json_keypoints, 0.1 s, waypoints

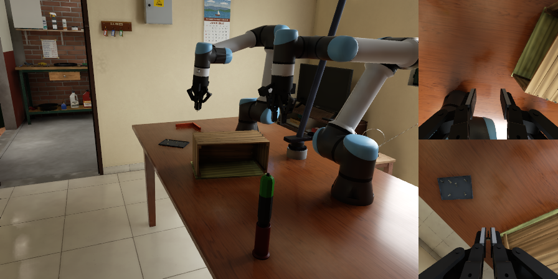R 463 -216 252, 5 -11 -99, -74 66 -11, 6. L 330 281 301, -1 0 -100, 15 -99 0, 39. Camera 963 1176 561, -36 -88 -31, -93 37 2
{"right": {"points": [456.8, -202.7, 371.3, 472.7, -225.2, 253.7, 453.1, -207.7, 250.7]}, "left": {"points": [330.8, 281.4, 421.5, 334.0, 252.3, 301.5, 325.5, 310.3, 301.5]}}

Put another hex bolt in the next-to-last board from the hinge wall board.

{"right": {"points": [430.7, -161.9, 371.5, 445.4, -184.1, 253.7, 428.0, -163.4, 250.8]}, "left": {"points": [330.4, 281.8, 421.2, 333.5, 251.7, 301.5, 325.7, 309.8, 301.0]}}
